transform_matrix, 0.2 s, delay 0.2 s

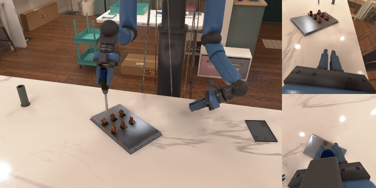R 508 -205 244, 52 1 -85, 0 -100 -2, 35. L 355 169 79, 3 -84 -54, -100 -6 4, 13. Camera 1369 166 747, -83 -20 -52, -24 97 0
right matrix: 0.854 0.000 0.520 0.508 -0.009 -1.000 0.014 -0.205 0.519 -0.017 -0.854 0.244; gripper: 0.035
left matrix: 0.067 -0.997 0.034 0.355 -0.538 -0.065 -0.840 0.169 0.840 0.038 -0.541 0.079; gripper: 0.013

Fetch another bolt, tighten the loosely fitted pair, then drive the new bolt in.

right matrix: 0.854 -0.003 0.521 0.520 -0.007 -1.000 0.007 -0.224 0.521 -0.010 -0.854 0.224; gripper: 0.000
left matrix: 0.106 -0.994 0.024 0.340 -0.814 -0.101 -0.572 0.272 0.571 0.041 -0.820 0.068; gripper: 0.012
